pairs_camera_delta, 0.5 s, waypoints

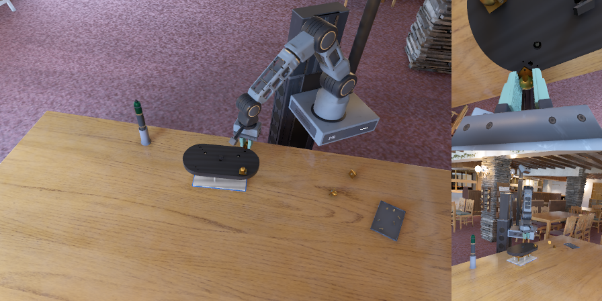R 84 -31 1300, 2 68 73, -92 -27 27, 20. Base. Camera 1088, 1 -68 -73

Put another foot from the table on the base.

position x=-5 y=+12 z=+18 rotation rx=+0.2 ry=-0.3 rz=+0.2 grip=-3 | base forward=+0 left=+0 turn_left=+0.0
